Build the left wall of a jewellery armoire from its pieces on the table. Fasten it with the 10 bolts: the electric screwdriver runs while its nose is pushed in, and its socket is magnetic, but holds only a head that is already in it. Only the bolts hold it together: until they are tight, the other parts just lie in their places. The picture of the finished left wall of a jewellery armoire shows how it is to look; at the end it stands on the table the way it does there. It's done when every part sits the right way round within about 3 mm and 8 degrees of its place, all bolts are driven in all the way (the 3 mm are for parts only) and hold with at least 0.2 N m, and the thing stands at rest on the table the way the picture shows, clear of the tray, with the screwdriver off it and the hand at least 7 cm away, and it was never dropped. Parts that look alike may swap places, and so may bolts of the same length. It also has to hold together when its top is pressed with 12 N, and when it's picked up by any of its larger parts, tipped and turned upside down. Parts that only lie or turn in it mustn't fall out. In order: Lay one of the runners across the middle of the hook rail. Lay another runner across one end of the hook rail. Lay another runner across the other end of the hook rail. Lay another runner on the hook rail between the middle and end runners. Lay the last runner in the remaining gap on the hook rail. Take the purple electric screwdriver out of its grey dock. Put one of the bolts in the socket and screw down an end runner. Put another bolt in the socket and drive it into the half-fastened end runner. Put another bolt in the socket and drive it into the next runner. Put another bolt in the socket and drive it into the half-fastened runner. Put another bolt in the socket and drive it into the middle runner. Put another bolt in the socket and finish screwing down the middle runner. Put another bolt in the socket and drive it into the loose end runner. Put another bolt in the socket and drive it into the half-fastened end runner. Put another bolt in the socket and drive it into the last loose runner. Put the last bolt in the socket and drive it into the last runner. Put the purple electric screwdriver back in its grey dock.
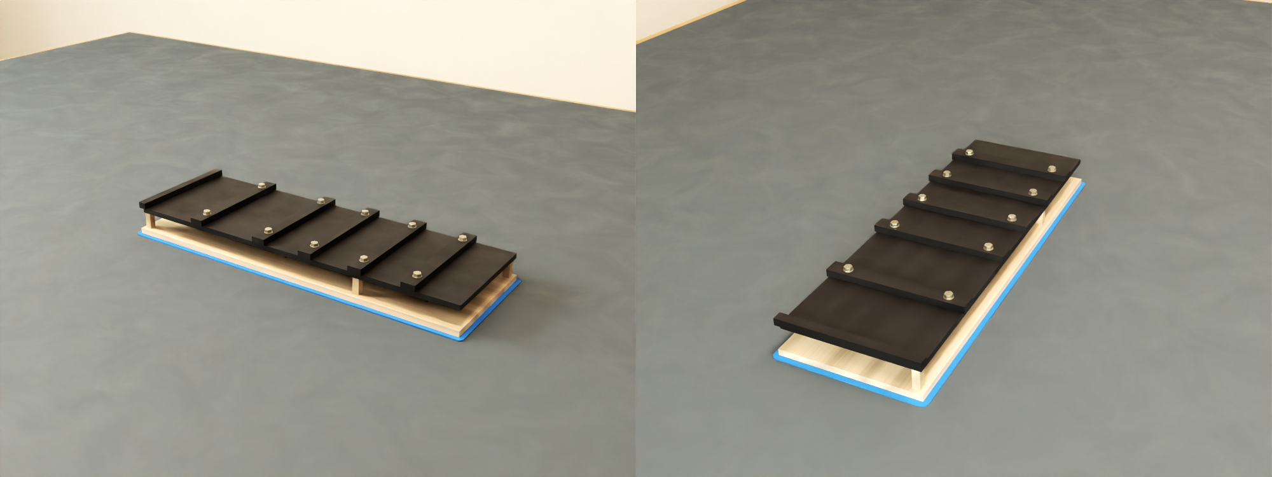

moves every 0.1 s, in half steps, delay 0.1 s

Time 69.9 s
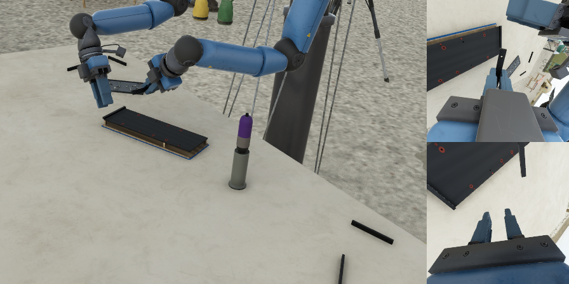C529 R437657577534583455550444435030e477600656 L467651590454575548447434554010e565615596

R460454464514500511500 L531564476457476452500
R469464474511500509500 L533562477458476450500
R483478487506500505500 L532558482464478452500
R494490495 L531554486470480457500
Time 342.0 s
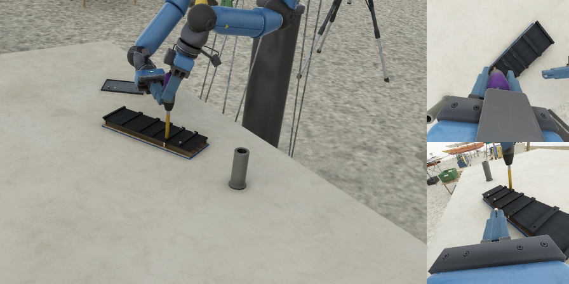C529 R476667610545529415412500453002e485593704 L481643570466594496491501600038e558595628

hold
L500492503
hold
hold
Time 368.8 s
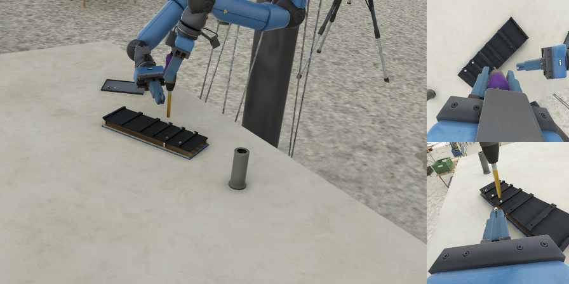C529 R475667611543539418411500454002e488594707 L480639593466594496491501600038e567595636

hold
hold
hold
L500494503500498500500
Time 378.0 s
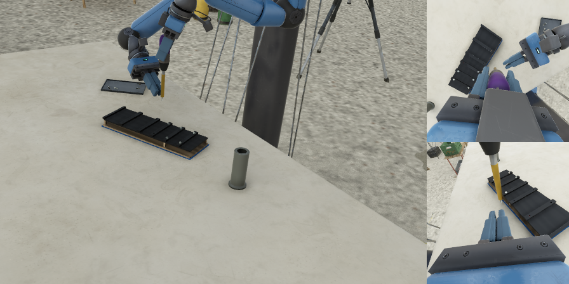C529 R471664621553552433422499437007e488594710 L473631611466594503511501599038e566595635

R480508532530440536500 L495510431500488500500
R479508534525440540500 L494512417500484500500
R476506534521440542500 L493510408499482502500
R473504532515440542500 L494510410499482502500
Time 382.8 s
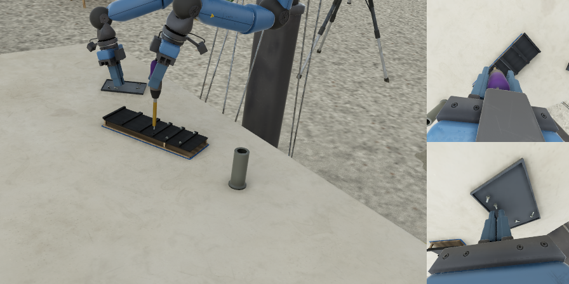C529 R435678663529595487539500592007e480593709 L471638575466594496491501600038e553594626

hold
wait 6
L500500500
L500506500
L500510500
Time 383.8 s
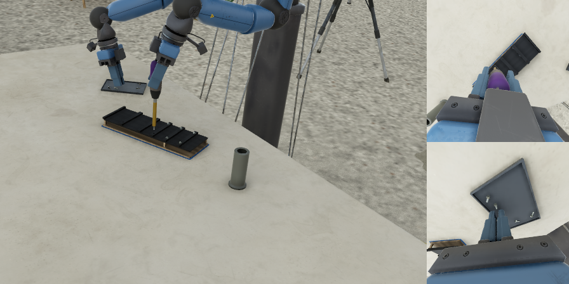C529 R435678663529595487539500592007e480593709 L471638575466594496491501600038e553594626

L500510500
L500508500
L500506500
L502504501
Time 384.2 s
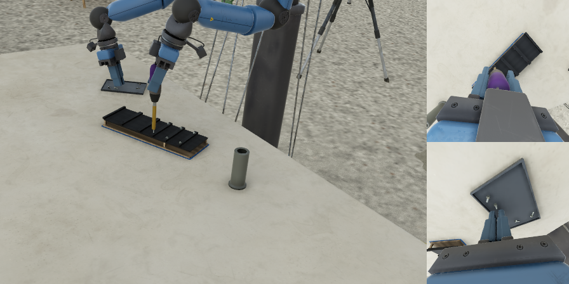C529 R434678663529595487539500592007e480593709 L470641575466594496491501600038e553594626

hold
L503500502
L500502503
L500500503
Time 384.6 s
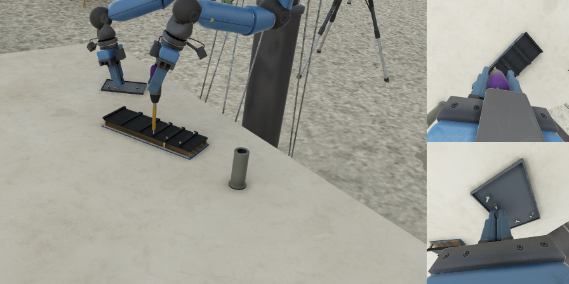C529 R435678663529595487539500592007e480593709 L471641575466594496491501600038e554594626

L502500501
L502498501
hold
L500498503
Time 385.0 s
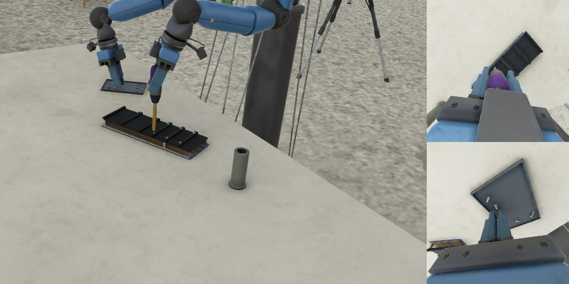C529 R434679662529595488539500592007e480593709 L471642576466594496491501600038e554594626

L502500501
hold
L500500500
L498502499
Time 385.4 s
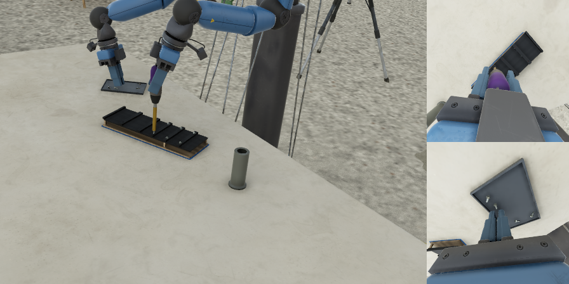C529 R435678663529595487539500592007e480593709 L471642576466594496491501600038e554594627

hold
hold
hold
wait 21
R501504498498502496500 L502500501
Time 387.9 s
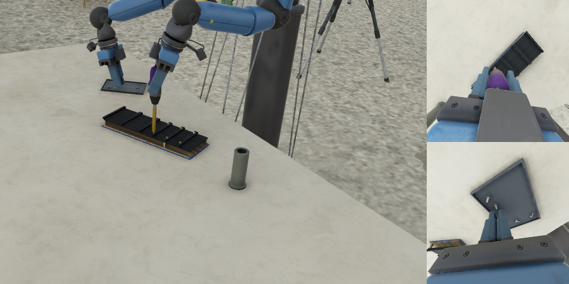C529 R434678663529595487539500592007e480593709 L471642576466594496491501600038e554594626

R500508497498502493500 L502504501
R498510499498502493500
R500510500498502496500 L501502498
R499510502498502499500 L503506500
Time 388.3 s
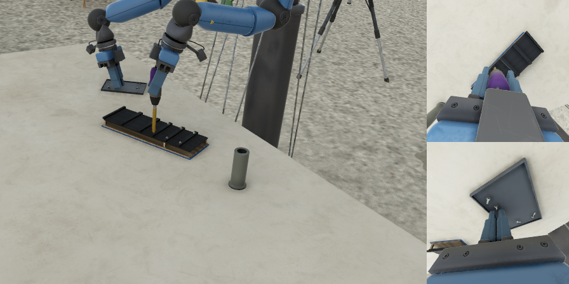C529 R435680662532594486540500592007e478592707 L471643576466594496491501600038e554594626

R499508502 L503508500
R500504500 L502510501
R500502500 L499510502
L497512500
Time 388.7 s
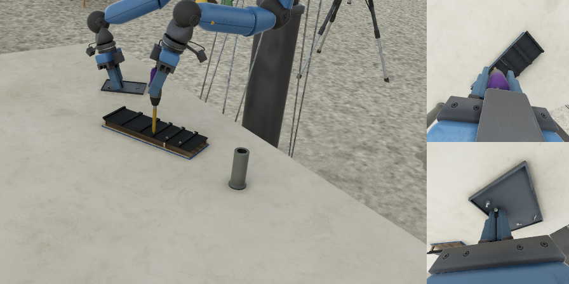C529 R434682663533593485541500591007e477592707 L471643576466594496491501600038e554594626

L497514498
L501514498
L503516500
L502516501
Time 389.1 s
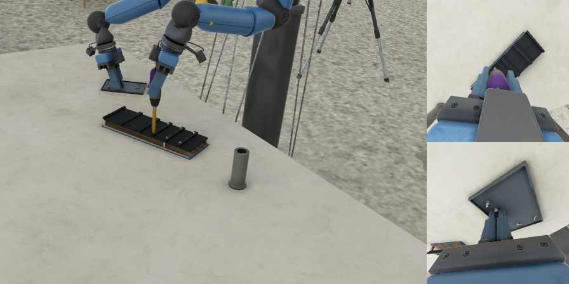C529 R434682663533593485541501591006e477592707 L471644575466594497491500600038e553594626

hold
R500502497501500498500
L500516500
hold
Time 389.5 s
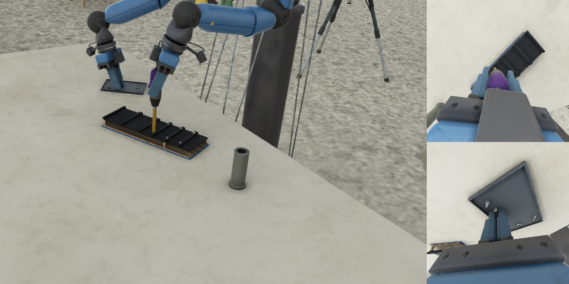C529 R434682663533593485541500591007e476592707 L471644576466594496491501600038e554594626

hold
hold
hold
hold
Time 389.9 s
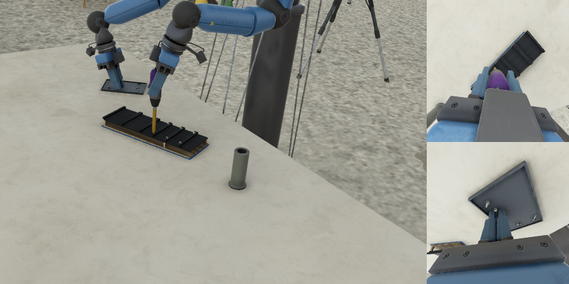C529 R434682663533593485541500591007e476592707 L471644576466594496491501600038e554594626

hold
R500502500500500500493
hold
hold
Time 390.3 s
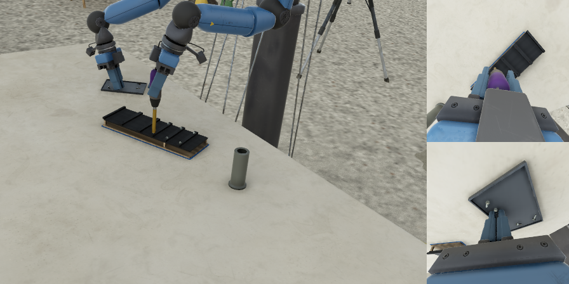C529 R434682663533593485541500591006e476592707 L471644576466594496491501600038e554594626

hold
hold
R500502497
R500492497
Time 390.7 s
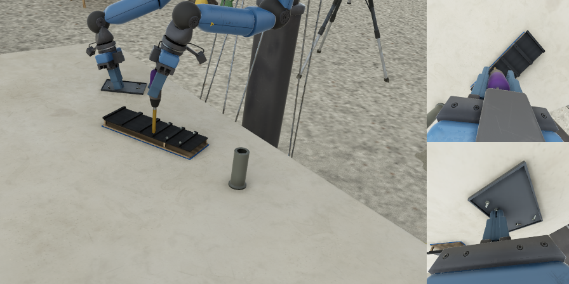C529 R434682663533593485541500591002e476592707 L471645576466594496491501600038e554594626

R501470496500504500500
R506460489502520501500
R514468478503546502500 L502512501
R519480472504564505500
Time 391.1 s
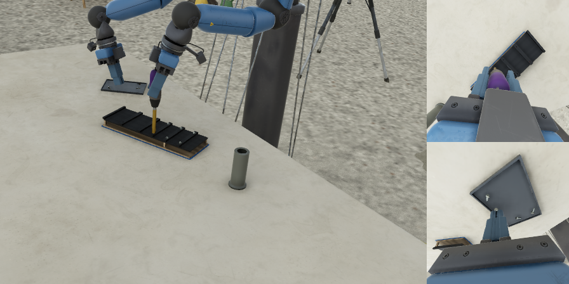C529 R435676662531594483547500588002e480593709 L471645575466594496491501600038e554594626

R518486471504570505500
R516492472505572504500
R514496473505574504500
R514496473508574503500
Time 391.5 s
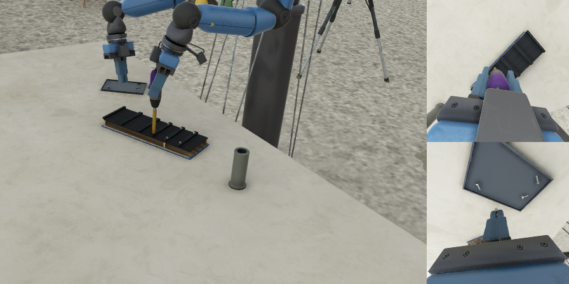C529 R439673656516595474584500554002e491595715 L471645576466594496491501600038e554594626

R515494474507572501500
R520494475507572501500
R522494474507574501500
R521496476508574499500
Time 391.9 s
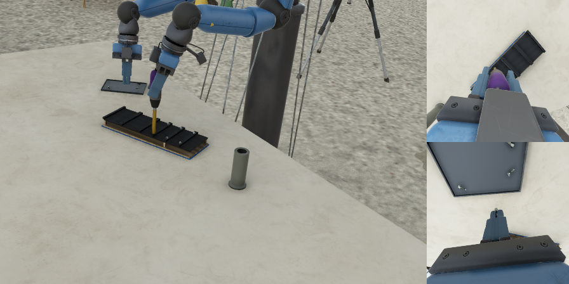C529 R443672650500597475600501502002e497595719 L471645576466594496491501600038e554594626

R520498478511572496500
R519498479512572491500
R522498479513572490500
R523496480515570487500
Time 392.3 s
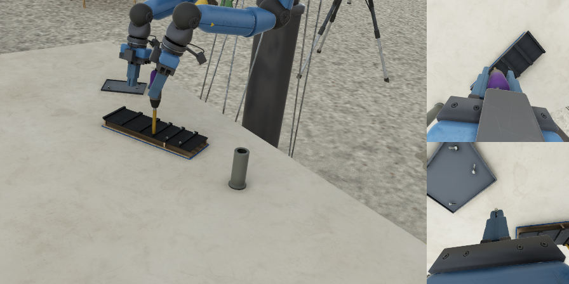C529 R447671645491598485586500449002e496595718 L471645576466594496491501600038e554594627

R524494478516570482500
R527494478514568478500
R529498479514566473500
R530500478512566469500
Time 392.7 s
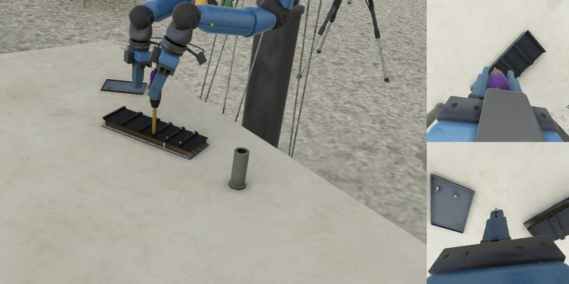C529 R453670641499600499548500412002e492594709 L471645576466594496491501600038e554594626

R530498475509566466500
R528494474504564462500
R528494474498560460500
R528494471493560459500
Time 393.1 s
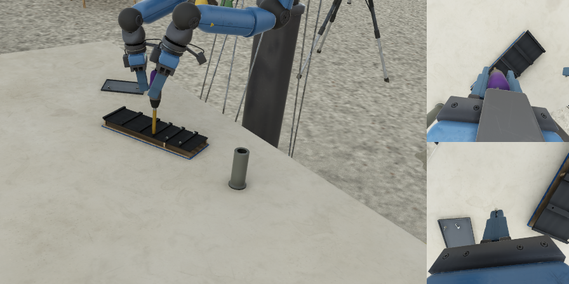C529 R460669635525597500500500400002e486592701 L471645576466594496491501600038e554594626

R526494470489560459500
R524492468485558461500
R523492467481558463500
R523492464477560464500
